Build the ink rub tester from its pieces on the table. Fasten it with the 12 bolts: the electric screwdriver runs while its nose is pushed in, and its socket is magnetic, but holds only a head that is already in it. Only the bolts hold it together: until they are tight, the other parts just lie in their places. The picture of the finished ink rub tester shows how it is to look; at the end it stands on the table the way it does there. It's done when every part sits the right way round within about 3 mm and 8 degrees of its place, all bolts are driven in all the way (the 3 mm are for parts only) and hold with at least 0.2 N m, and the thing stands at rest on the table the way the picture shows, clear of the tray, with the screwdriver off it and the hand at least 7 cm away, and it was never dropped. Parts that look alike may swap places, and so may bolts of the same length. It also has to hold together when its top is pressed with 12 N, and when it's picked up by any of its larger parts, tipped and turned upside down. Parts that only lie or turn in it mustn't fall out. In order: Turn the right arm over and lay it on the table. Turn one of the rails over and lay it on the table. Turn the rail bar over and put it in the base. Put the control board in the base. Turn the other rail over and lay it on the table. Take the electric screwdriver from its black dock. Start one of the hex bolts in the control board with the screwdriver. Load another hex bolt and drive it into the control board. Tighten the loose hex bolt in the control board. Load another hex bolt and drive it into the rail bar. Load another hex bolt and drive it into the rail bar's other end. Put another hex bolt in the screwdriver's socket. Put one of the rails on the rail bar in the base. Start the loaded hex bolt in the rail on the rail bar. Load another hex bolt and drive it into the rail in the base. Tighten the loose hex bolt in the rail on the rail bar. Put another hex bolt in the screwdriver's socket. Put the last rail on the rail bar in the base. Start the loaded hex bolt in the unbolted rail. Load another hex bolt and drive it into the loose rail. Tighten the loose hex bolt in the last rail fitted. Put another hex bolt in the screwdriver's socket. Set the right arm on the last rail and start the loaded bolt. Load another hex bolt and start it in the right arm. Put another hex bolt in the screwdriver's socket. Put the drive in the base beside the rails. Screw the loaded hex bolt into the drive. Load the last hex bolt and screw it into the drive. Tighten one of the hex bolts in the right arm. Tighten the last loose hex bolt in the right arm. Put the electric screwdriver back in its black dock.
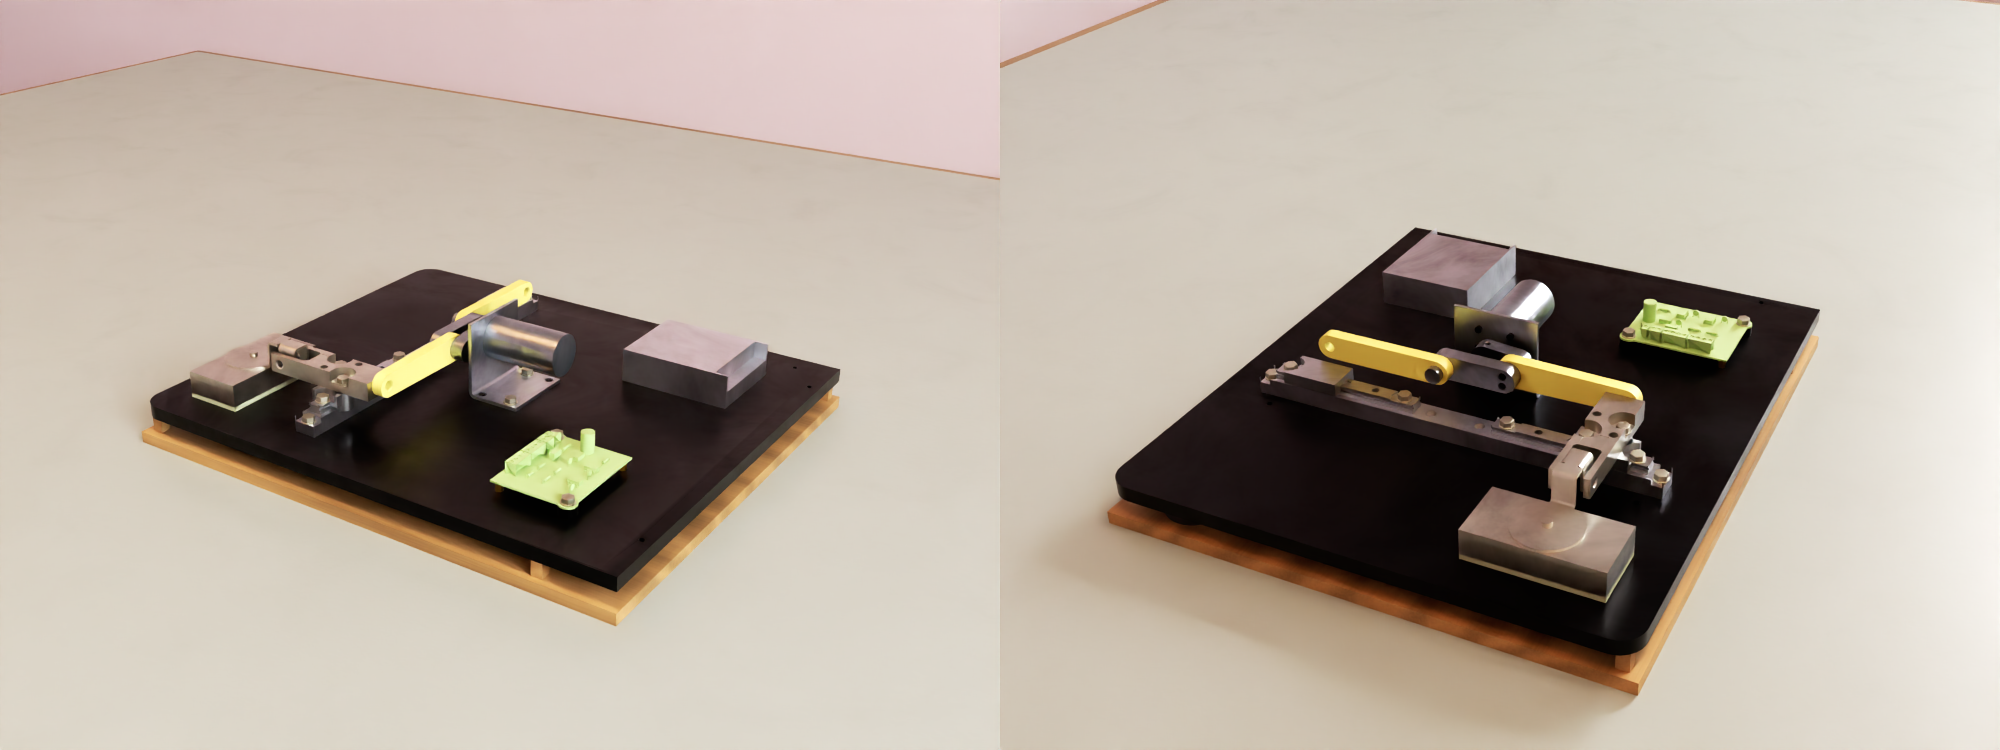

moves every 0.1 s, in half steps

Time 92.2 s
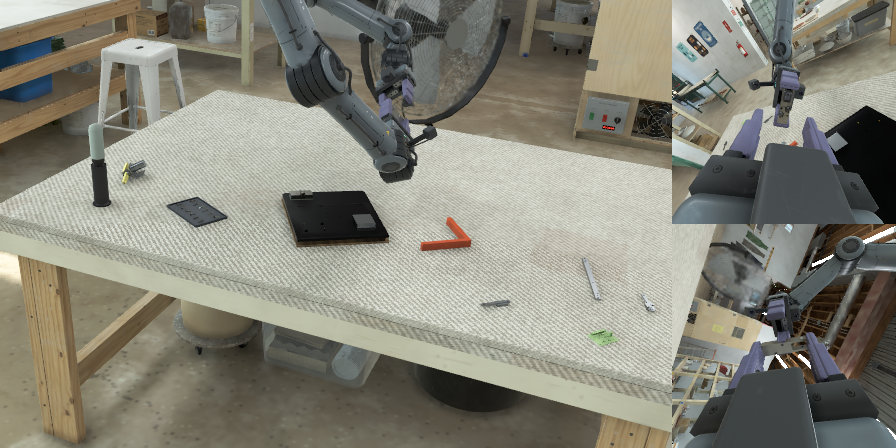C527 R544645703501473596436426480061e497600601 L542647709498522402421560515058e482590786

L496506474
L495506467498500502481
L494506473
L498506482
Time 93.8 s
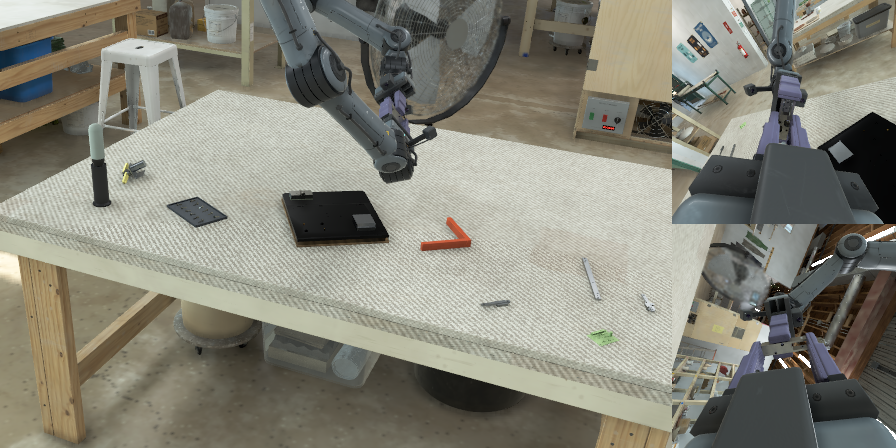C527 R544645703501473596436426480061e497600601 L542649700498521402421559515017e482593782

hold
R502500500
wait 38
R502500500500500500514
R502500500500500500508
hold
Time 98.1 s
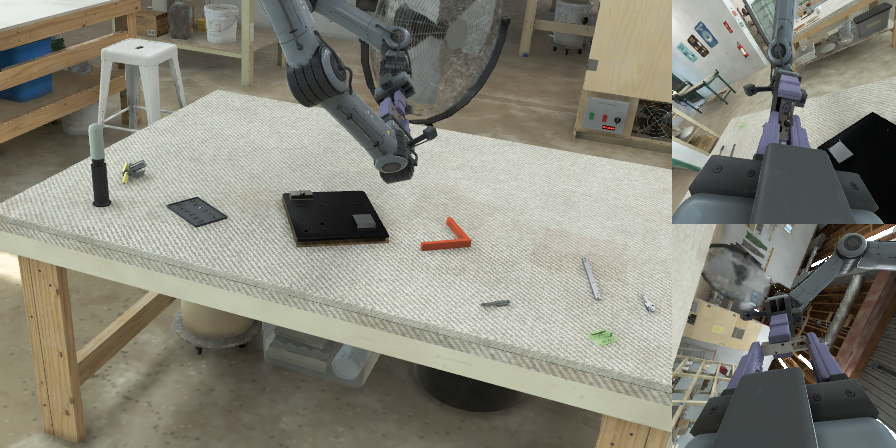C527 R544645703501473596436426480071e497600601 L541650700497521402421559515017e482593782

hold
R500500496
R499504486
R500508472
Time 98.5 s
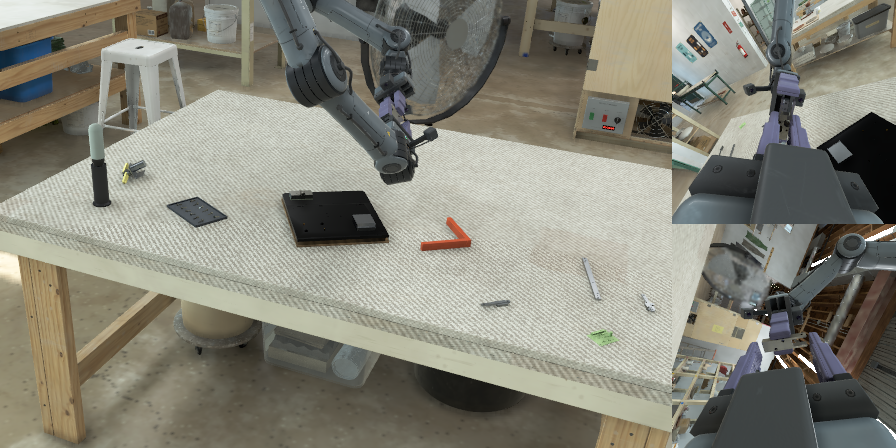C527 R544646701501473596436426480069e497600600 L541649700497521402421559515017e482593782

R500512454
R501514440500502500500 L500502502502500498500
R508518432501508506500 L495510508504504494500
R522520432505516514500 L486522519509510491500
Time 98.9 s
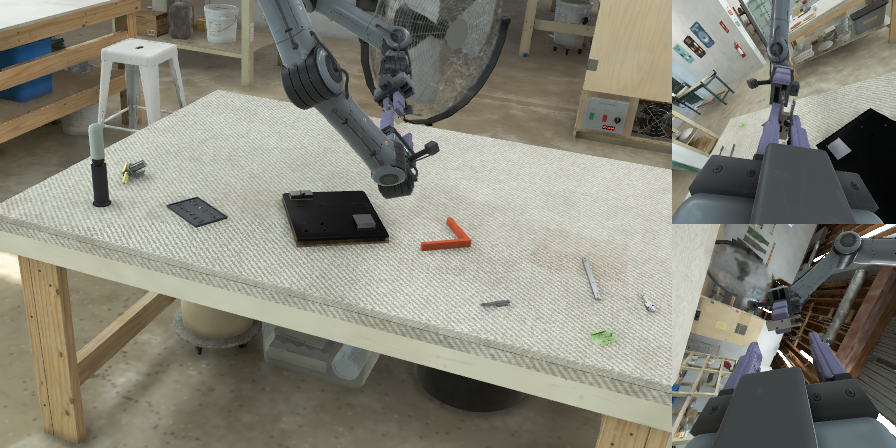C527 R546649688506473596438424482069e495599595 L541651701496523403423561518017e482593783

R540526429508528527500 L473536536517518485500
R552530424511538535500 L460552551526526480500
R553532420513540539500 L453566560532532477500
R553532416513542541500 L451574562534534475500
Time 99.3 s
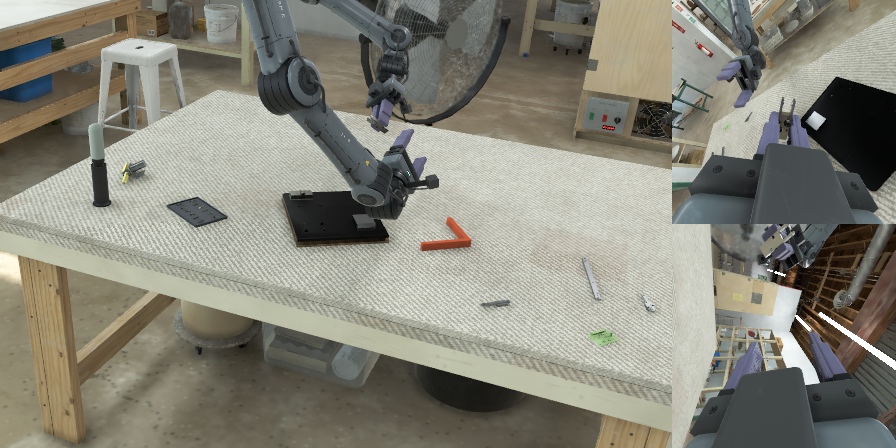C527 R558656670539471587457411490069e485603594 L532664713482544412440566545017e485588787

R555534412511542541500 L449574562534536473500
R555536412511542539500 L445572562535536471500
R561536415511544539500 L447572564535536471500
R559536415511544541500 L448572566534536473500
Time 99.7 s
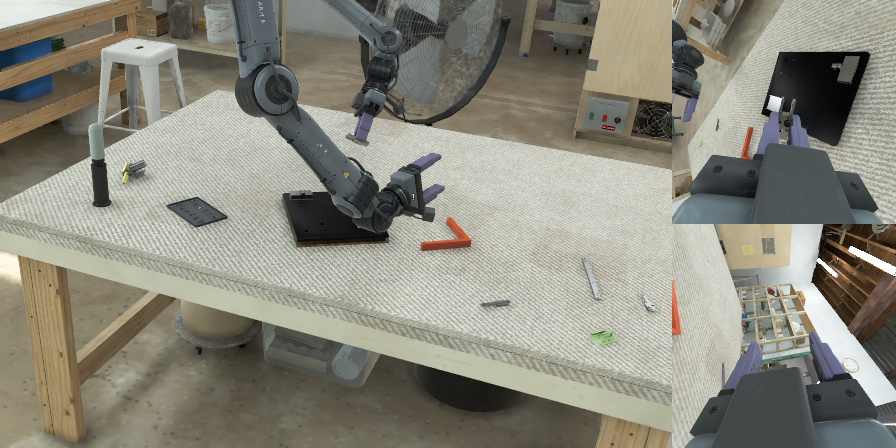C527 R572664650571482568482402492069e474606596 L521680728473570433470560575017e484585792

R553534414511542541500e456514524 L452572566534536473500
R551536412511542539500 L452572568537536471500
R551540412511542539500 L454572570535534471500
R552540410511542541500 L456570573535534471500
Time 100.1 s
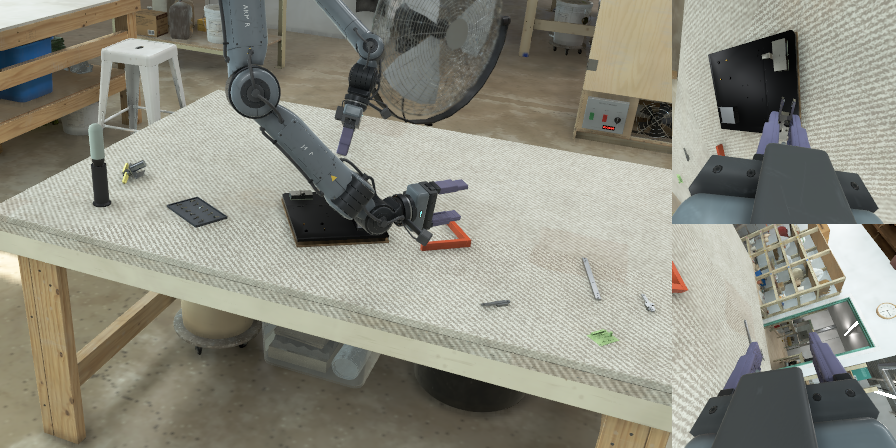C527 R583674629591502541509402485069e467609601 L511696744476589462504540591017e480583796

R551538412511544541500 L458568569535536471500
R549534416511542539500 L460568565535536471500
R542532425511538535500 L460568567534534473500
R535528437508532529500 L463564559530530474500
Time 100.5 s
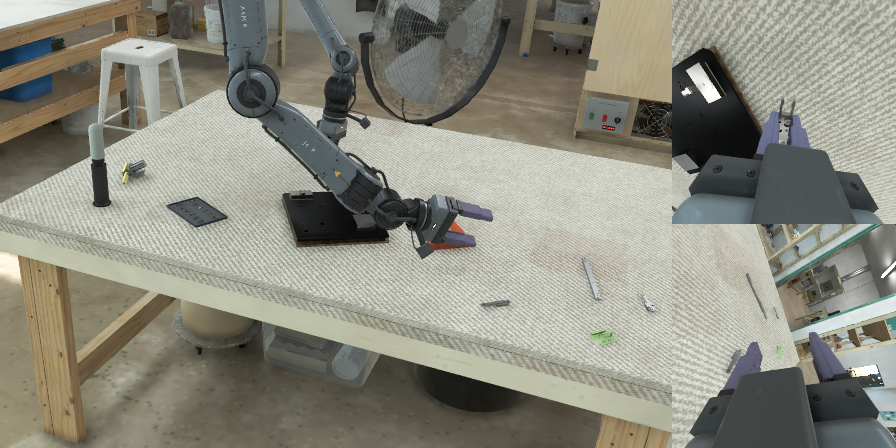C527 R593682610596526515529409471069e467610607 L503710759490599492535512593017e474584799

R524522458504522520500 L472560542522520482500
R514512475503512512500 L482554525511512489500
R507504489501506506500 L495540508
L500526502
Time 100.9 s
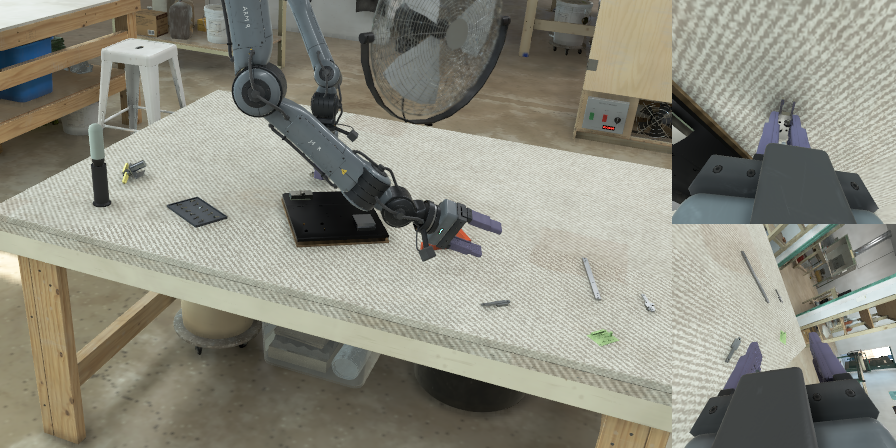C527 R595685605594533507534412467069e469610608 L500720763497600500543502590017e471588795

hold
L498502502502500500500
L500500500
hold
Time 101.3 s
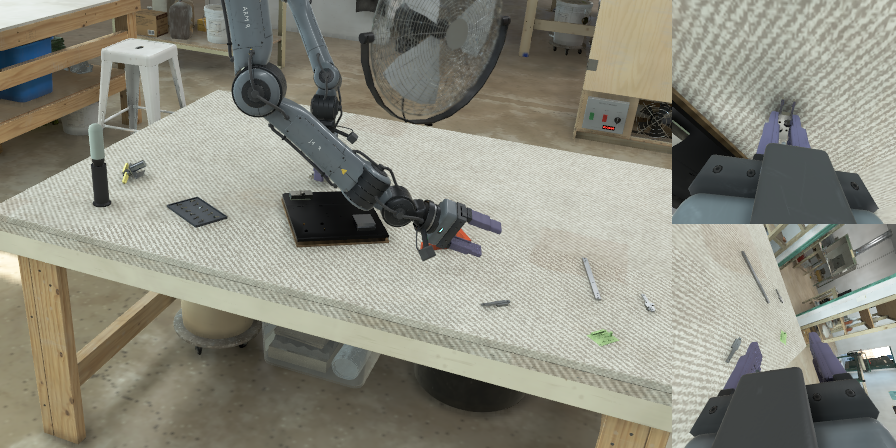C527 R595685605594533507534412467069e469610609 L500721764496600501543501590017e471589794

hold
hold
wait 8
L500506500
L500514498
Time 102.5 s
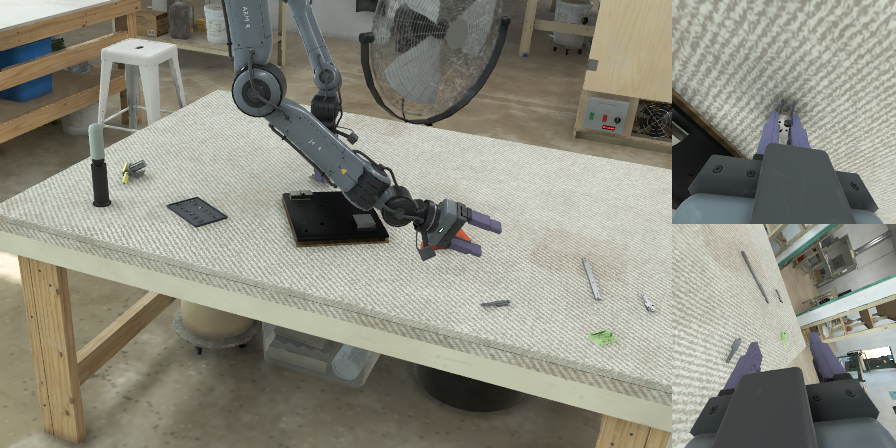C527 R595685606594533507534412467069e469610609 L500722763496600500543501590017e471589794

L500514498
L500508500498500500500
L500504502
L500504500
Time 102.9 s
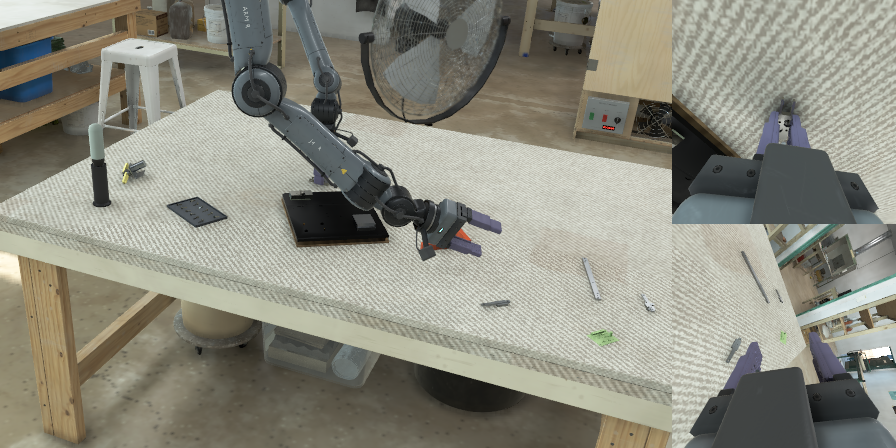C527 R595685606594533507534412467069e469610609 L500724763496600500543502590017e472591792

L500504498
L500504498
L500504498500500500500
hold
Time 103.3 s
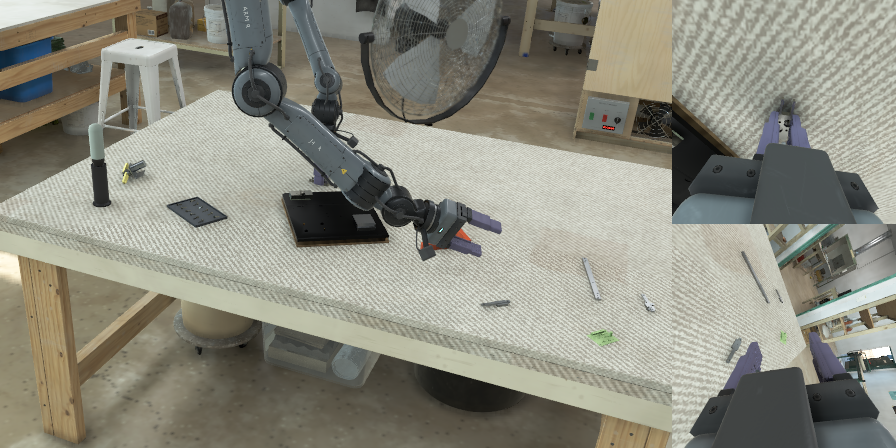C527 R595685606594533507534412467069e469610609 L500724763495600500543502590017e472591792

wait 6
L500504498500500498515
L500504498500500498508
hold
hold
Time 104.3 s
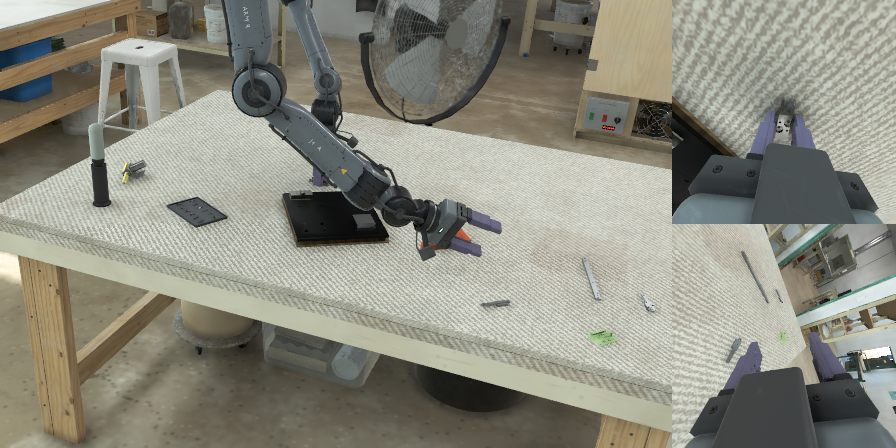C527 R595685606594533507534412467069e469610609 L500724763496600500543502590026e472591791

L500500500
L500490500
L502478502500500500516
L502466502
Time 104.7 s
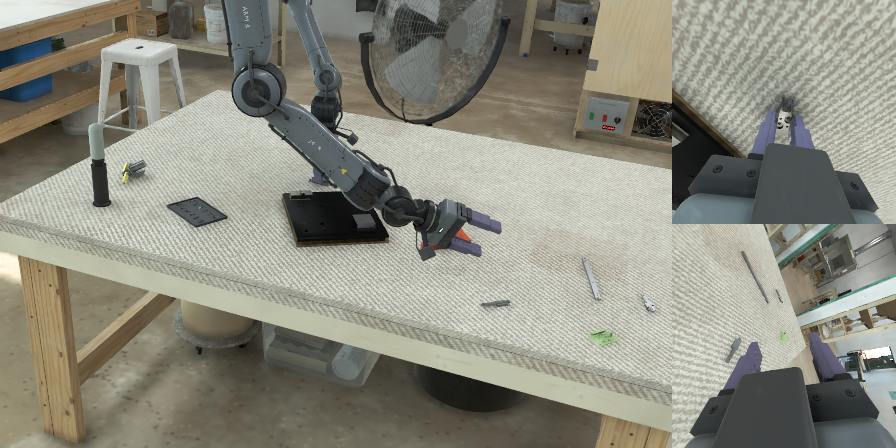C527 R595685605594533507534412467069e469610609 L500721763496600500543502590025e472590793

L502460502500500500525
L500464500
L502474498
hold
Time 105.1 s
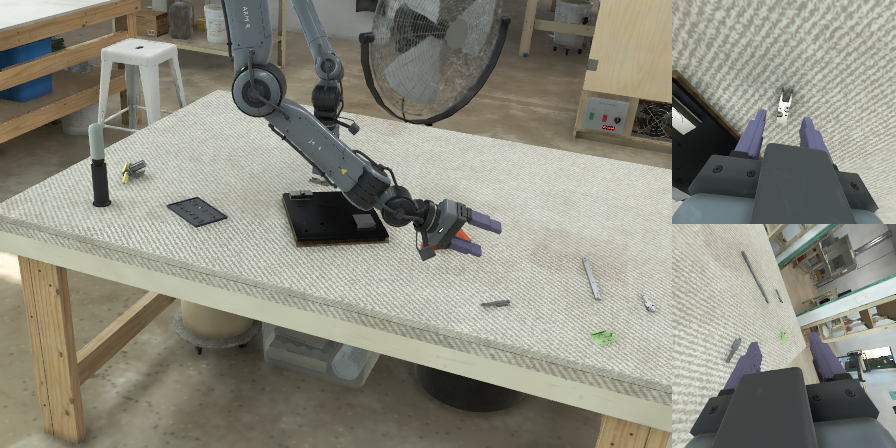C527 R595685606594533507534412467069e469610609 L501714763496600500543501590050e471585799

L500498498
hold
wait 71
L500494500
L500484502
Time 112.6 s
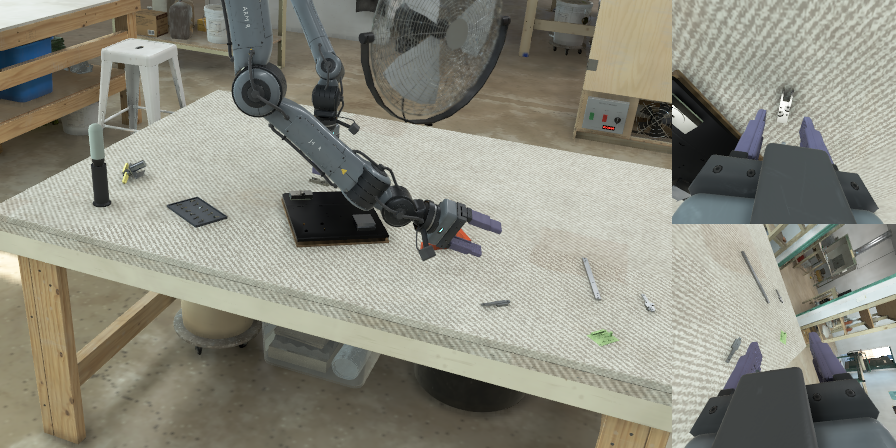C527 R595685605594533507534412467069e469610609 L501714763496600500543502590050e471585799

L502470502
L502454504
L500454502
L500468502
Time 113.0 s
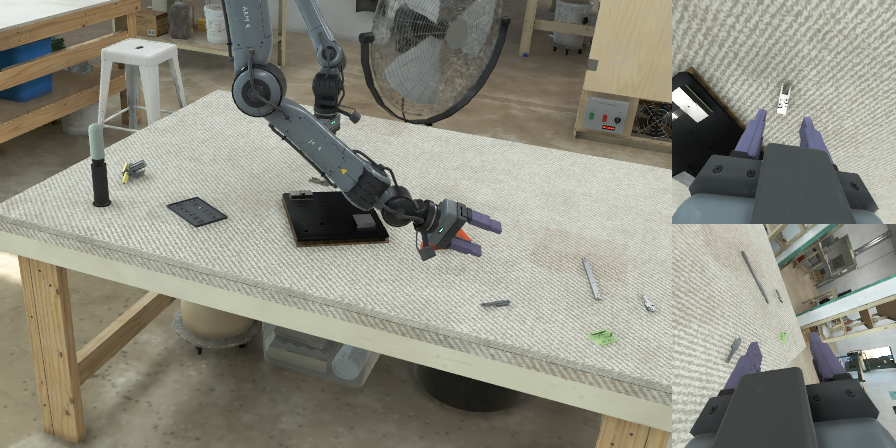C527 R595685606594533507534412467069e469610609 L501705764496600500543501590050e470580804

L498484500
hold
hold
hold
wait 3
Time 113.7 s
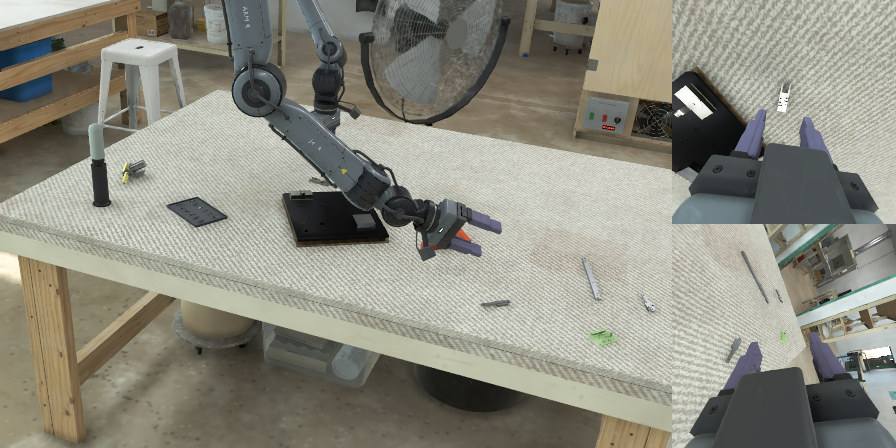C527 R595685605594533507534412467069e469610609 L501703764496600500543502590050e469579805

B500500497
B501499491
B503498484
B504498477
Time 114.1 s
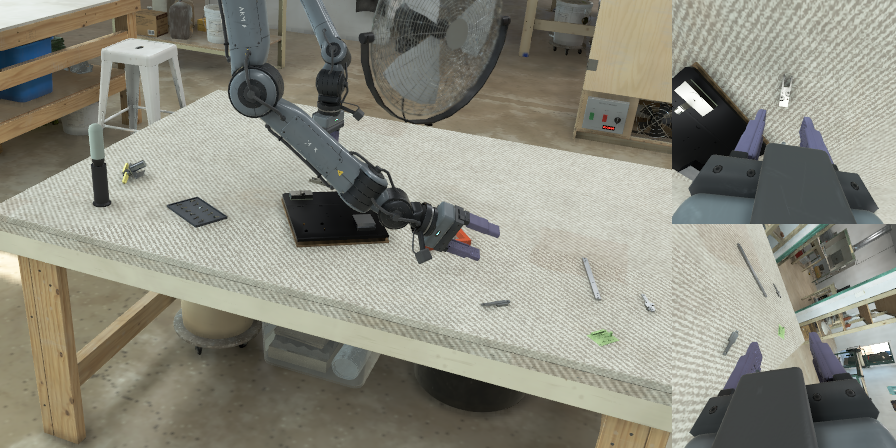C527 R593685600594533504533412466069e468610608 L504703761496600500547502588050e473579804

B505497470
B506497463
B507496457
B508495451
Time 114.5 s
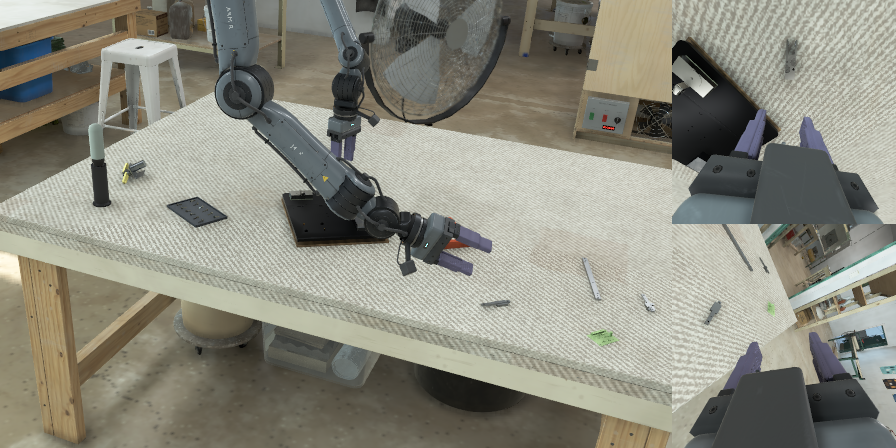C527 R586685581594533493528412462069e463610604 L516703752496600501557502582050e489579799

B509495445
B510494439
B511494435
B511493431
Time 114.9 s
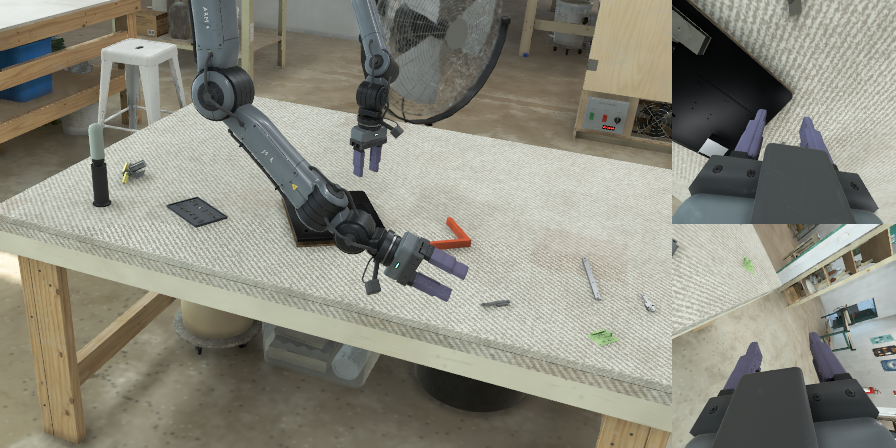C527 R569685553591534475521412457069e453610600 L534703734497600501572502570050e515579786

B512493427
B512492424
B512492422
B513492420
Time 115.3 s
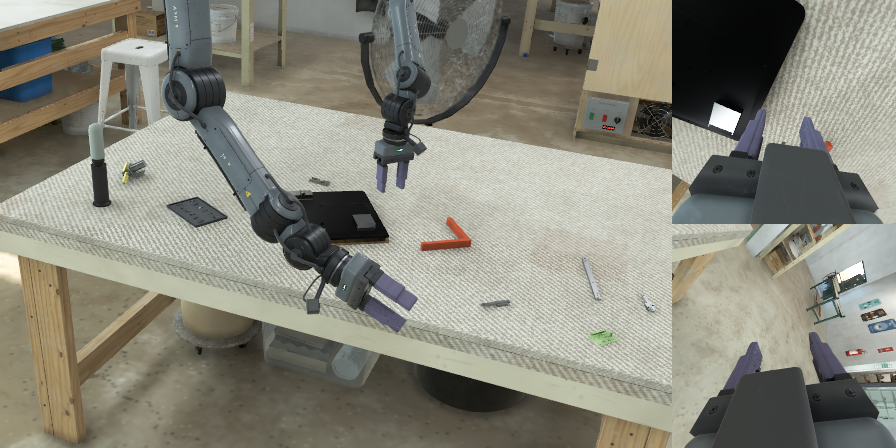C527 R541685524582534454510412454069e440610596 L549703708497600502586502551050e543579763

B513492418
B513492417
B513492418
B514492419
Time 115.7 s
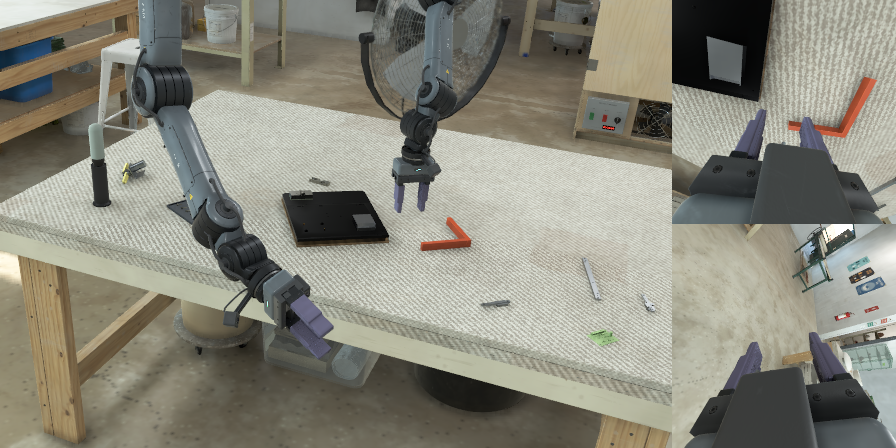C527 R505685501568534435498412452069e425610597 L559703677498600503596502528050e567579732

B513492420
B512492421
B512492424
B512493427
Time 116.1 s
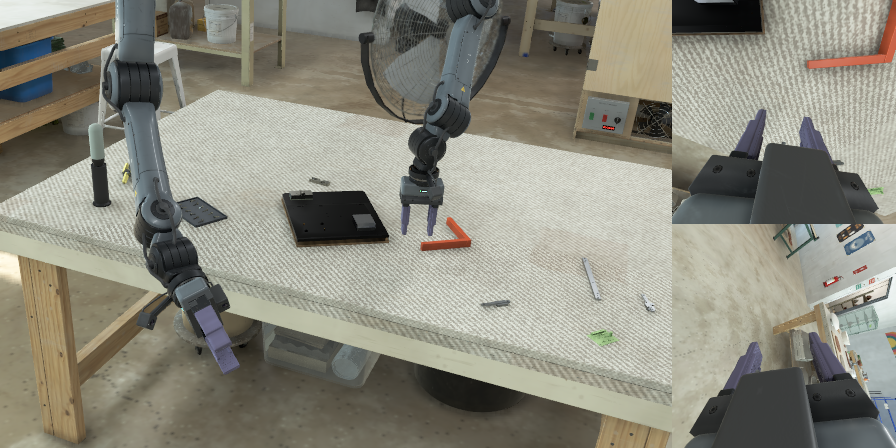C527 R466685488551534421487412454069e411610600 L561703646498600503600502504050e581579697

B511493431
B511494436
B510494440
B509495445
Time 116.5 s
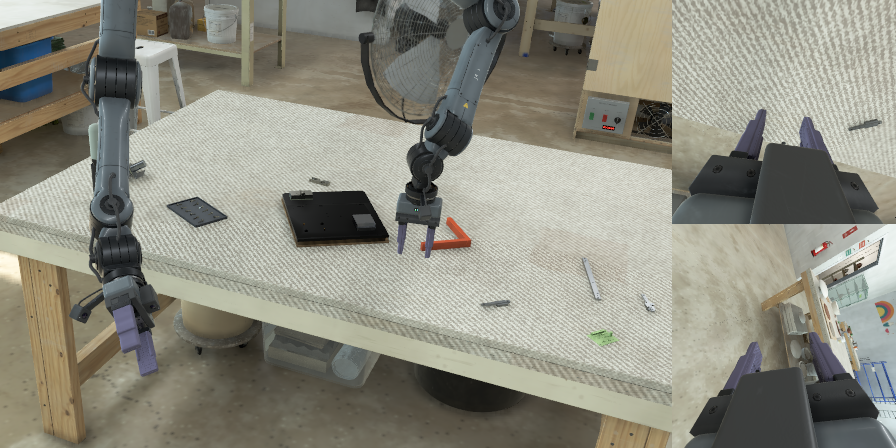C527 R433685485534533412478412458069e400610606 L557703621499600504599502484050e587579667

B508495451
B507496457
B505496463
B504497470
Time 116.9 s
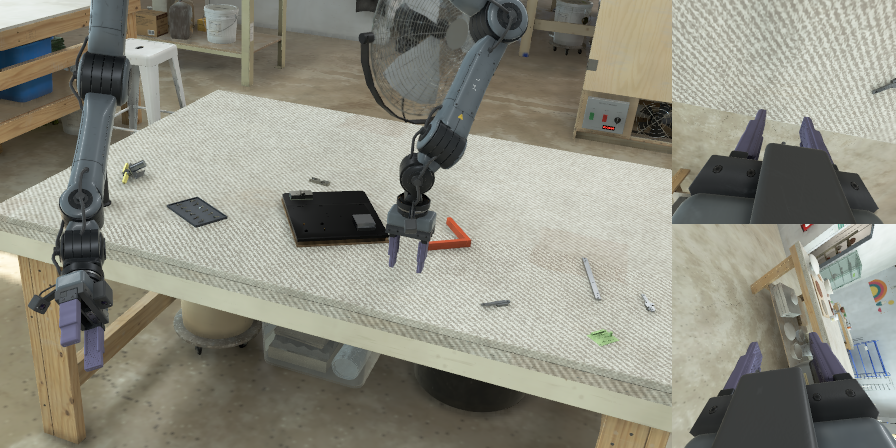C527 R411685486523533409473412461069e394610611 L551703606499600504596502472050e587579645

B504497478
B503498485
B501499491
hold
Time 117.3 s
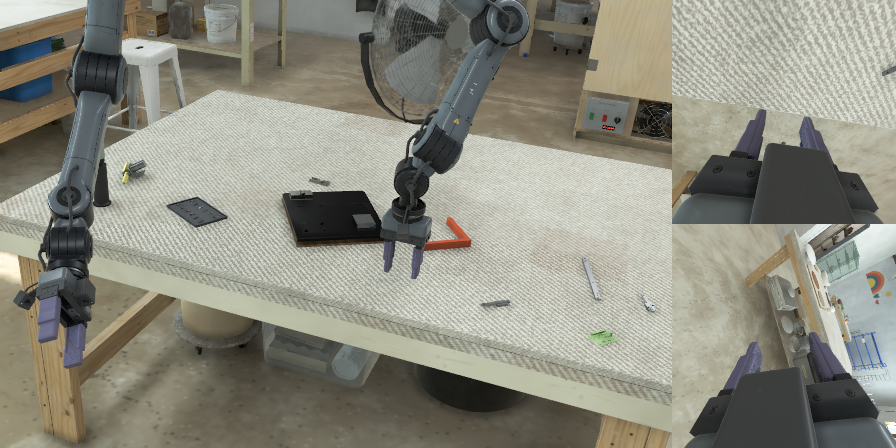C527 R404685487519533408471412462069e391610613 L549703601500600504595502468050e586579637

hold
hold
hold
hold
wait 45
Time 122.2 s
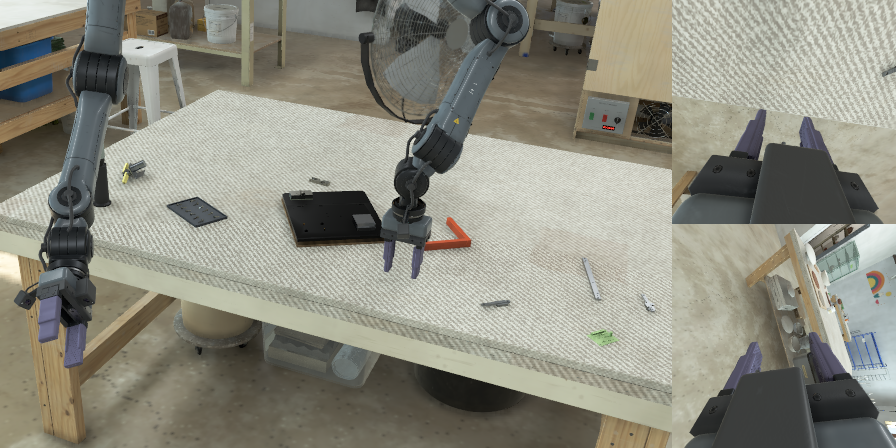C527 R404685487519533408471412462069e391610613 L549703601500600504595502468050e586579638

L504502501500498500505
L516504501500494500500
L534506503500488500509
L558510506500480500500
